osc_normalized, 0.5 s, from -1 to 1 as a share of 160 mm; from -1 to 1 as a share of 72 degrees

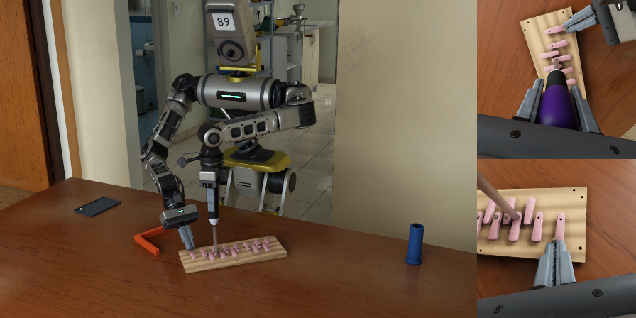R 551 75 31, 36 57 -74, 85 -52 1, 2. L 542 156 180, 0 0 -100, -96 -27 0, 34. Base. Camera 1817 891 829, -84 -43 -33, -45 89 -2

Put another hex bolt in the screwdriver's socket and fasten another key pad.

[0.000, 0.000, 0.000, 0.000, 0.000, 0.000, 0.93, 0.002, 0.003, 0.029, 0.000, 0.000, 0.000, 0.56, 0.000, 0.000, 0.000]
